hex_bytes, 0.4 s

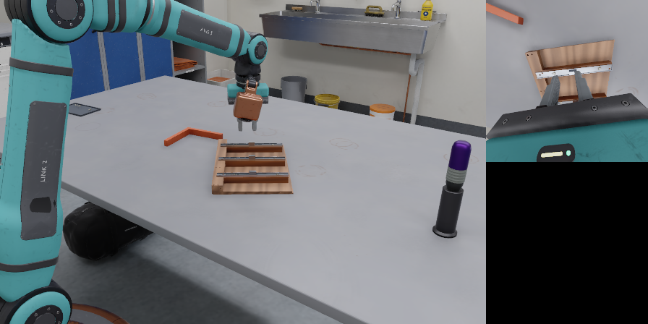R 9 443 1250, -2 100 3, 100 1 10, 30. Base. Camera 526, 0 41 91, 100 1 0

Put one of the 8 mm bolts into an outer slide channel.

A8C5A78448FA88D252BAB800800800
